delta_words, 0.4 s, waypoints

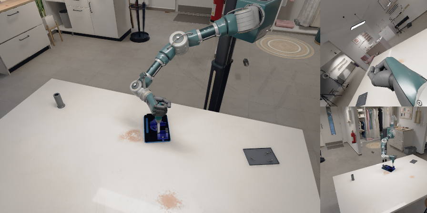R 57 637 706, 97 10 -21, -21 -2 -98, 0, tips 35 65 102, 20 40 66, 6 35 69, -9 29 67, -21 28 66. Base. Camera 886, 0 66 75, 100 0 0

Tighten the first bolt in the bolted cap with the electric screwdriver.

R right 1 down 3 away 1 tipright 1t499501499i499505491m500508487r498514487l500511479 B500500500
